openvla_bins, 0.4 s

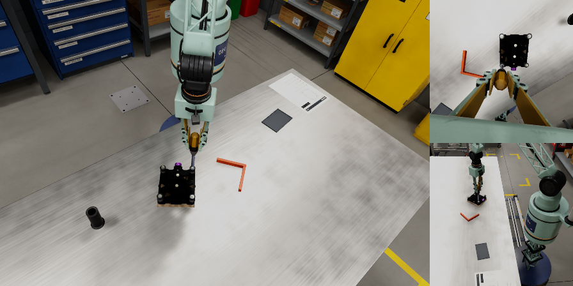R -75 0 1031, -8 62 78, -99 -14 0, 32. Base. Camera 1011, 9 -64 -76

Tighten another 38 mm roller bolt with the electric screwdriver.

128 129 129 128 128 128 0 128 128 128
